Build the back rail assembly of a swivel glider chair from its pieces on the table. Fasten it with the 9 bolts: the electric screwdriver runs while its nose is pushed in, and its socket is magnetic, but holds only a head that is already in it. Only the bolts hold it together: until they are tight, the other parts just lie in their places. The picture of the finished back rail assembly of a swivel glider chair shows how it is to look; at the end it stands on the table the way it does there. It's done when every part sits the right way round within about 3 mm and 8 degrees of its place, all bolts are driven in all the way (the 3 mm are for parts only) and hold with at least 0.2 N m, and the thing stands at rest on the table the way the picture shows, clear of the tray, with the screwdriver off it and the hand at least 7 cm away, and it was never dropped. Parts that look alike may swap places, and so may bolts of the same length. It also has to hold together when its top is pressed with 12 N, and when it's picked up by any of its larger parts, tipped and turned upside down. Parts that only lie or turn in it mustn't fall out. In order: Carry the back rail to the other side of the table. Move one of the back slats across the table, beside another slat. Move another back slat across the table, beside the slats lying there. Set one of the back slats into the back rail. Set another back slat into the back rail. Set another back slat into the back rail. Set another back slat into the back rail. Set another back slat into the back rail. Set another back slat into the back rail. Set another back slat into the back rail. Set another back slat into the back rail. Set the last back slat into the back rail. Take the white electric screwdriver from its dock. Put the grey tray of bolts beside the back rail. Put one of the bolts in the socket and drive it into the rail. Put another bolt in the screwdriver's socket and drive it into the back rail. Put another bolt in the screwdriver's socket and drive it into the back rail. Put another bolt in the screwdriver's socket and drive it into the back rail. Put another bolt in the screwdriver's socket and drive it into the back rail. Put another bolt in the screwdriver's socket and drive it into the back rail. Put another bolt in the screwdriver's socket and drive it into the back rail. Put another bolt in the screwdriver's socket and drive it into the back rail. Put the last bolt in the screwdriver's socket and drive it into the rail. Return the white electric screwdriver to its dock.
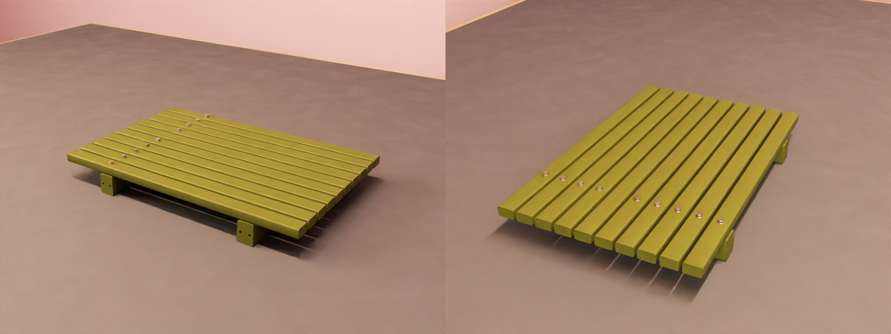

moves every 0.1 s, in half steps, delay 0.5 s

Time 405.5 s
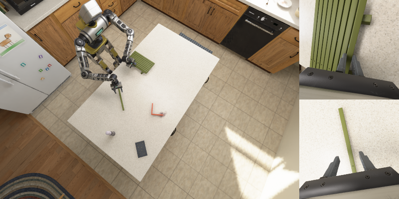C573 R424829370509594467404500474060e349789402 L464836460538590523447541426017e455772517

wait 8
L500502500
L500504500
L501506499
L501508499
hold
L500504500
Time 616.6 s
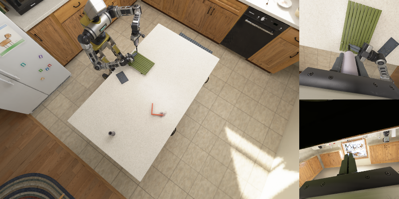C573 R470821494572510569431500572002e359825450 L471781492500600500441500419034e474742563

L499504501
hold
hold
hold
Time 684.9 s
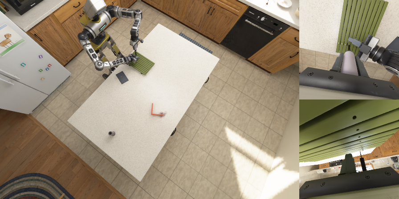C573 R475832487559558557431500572000e381781423 L468797491500600500441500419034e476753561

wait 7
L494502503
L489504505
L489504505
hold
L499502501
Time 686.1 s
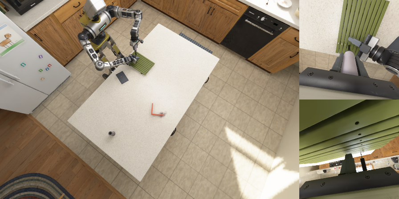C573 R475833487559558557431500572000e381781424 L468797491500600500441500419034e476754561

L500502500
L500504500
L500506500
L501508501
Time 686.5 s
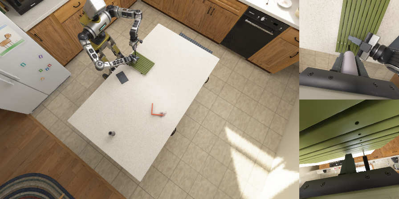C573 R475833487559558557431500572000e381781424 L466798491500600500441500419034e476754562

hold
L500498500
hold
hold
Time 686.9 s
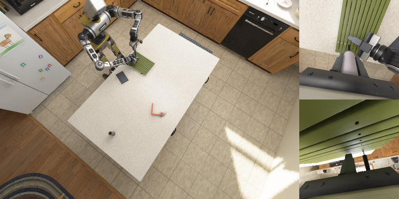C573 R475833487559558557431500572000e381781424 L466799491500600500441500419034e476755562

L500500500
L501504501
L501506501
L500506500
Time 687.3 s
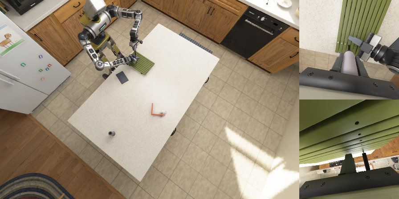C573 R475833487559558557431500572000e381781424 L466800492499600500441500419034e476755562

L499506501
L499504501
L500506500
L500508500
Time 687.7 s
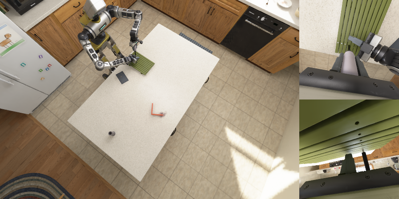C573 R475833487559558557431500572000e381781424 L466801492499600500441500419034e476756563

hold
L500508500
hold
L500508500
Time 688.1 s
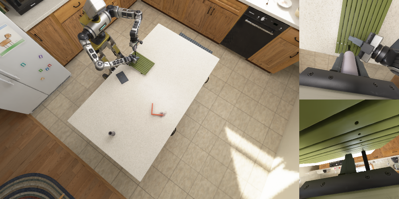C573 R475833487559558557431500572000e381781424 L466802492500600500441500419034e476756563

L500510500
hold
L500510500
hold
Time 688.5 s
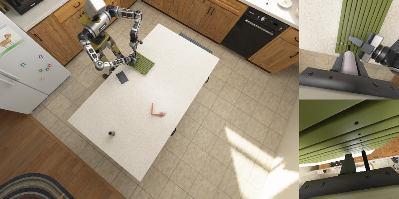C573 R475833487559558557431500572000e381781424 L466802492500600500441500419034e476756563

hold
hold
hold
hold
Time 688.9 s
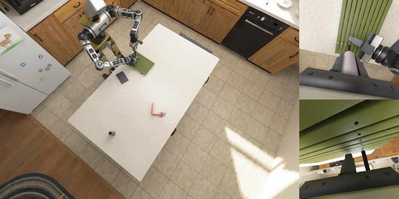C573 R475833487559558557431500572000e381781424 L466803492500600500441500419034e476757563

hold
hold
L500510500
hold
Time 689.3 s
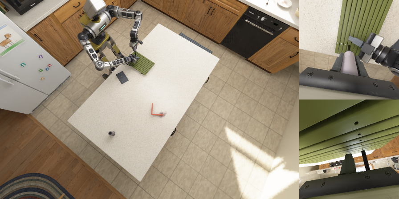C573 R475833487559558557431500572000e381781424 L466803492500600500441500419034e476757563

hold
hold
L500510500
hold
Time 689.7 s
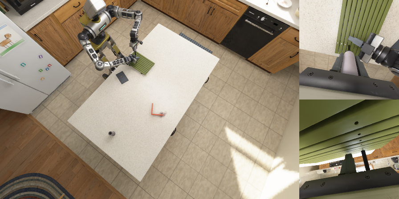C573 R475833487559558557431500572000e381781424 L466803492500600500441500419034e476757563

R500502500
hold
hold
R500500500
